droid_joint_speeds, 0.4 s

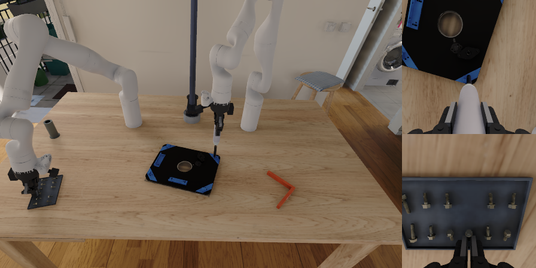R joints -36 50 -20 90 39 41 100, 551 -600 31, 5 -19 -98, 96 26 0, 3. L joints 38 14 2 113 -1 54 51, 338 118 201, -1 0 -100, -100 -4 1, 30. Camera 1072 28 783, -77 2 -64, 0 100 4

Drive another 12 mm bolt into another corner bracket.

[0.00, 0.00, 0.00, 0.00, 0.00, -0.01, 0.00, 1.00, 0.00, 0.01, 0.00, 0.01, 0.00, -0.02, 0.00, 1.00]
